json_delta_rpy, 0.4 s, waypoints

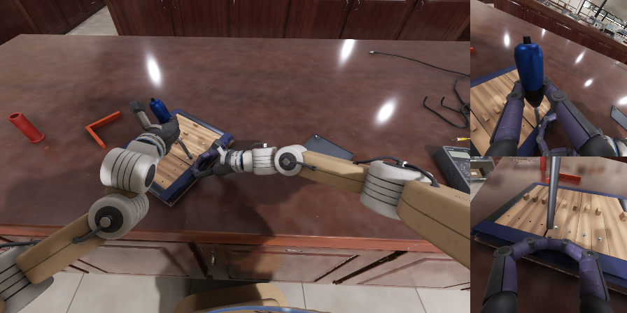R 518 58 30, 39 83 -41, 90 -43 0, 0, tips 0 -6 129, 0 3 129. L 548 83 191, 93 -21 -31, -8 -92 38, 16, tips 0 -9 150, 0 -42 157. Base. Head -8 50. Camera 103 -11 548, 63 -9 -77, -14 -99 0

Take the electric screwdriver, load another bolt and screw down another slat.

{"right": {"position": {"x": -0.7, "y": 1.1, "z": -1.4}, "rotation": {"roll": -0.4, "pitch": -0.1, "yaw": -0.5}, "thumb": {"thumb_x": 0.0, "thumb_y": 2.3, "thumb_z": -1.2}, "index": {"index_x": 0.0, "index_y": -3.1, "index_z": -1.5}}, "left": {"position": {"x": 17.6, "y": -9.6, "z": -4.6}, "rotation": {"roll": 3.9, "pitch": 7.4, "yaw": 4.3}, "grip": 0.02, "thumb": {"thumb_x": 4.0, "thumb_y": -50.9, "thumb_z": -45.5}, "index": {"index_x": -4.0, "index_y": 68.8, "index_z": -18.0}}, "base": {"forward": 0.1, "left": 0.1, "turn_left": 0.0}, "head": {"pan": 0.1, "tilt": 0.0}}
